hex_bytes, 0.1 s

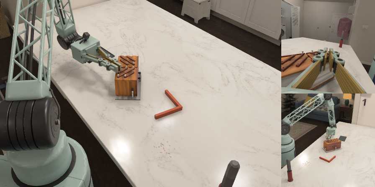R -112 690 991, 75 4 -66, -67 1 -75, 6. Base. Camera 822, 0 65 76, 100 0 0

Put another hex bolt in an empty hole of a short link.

800800800800800800EAE800800800
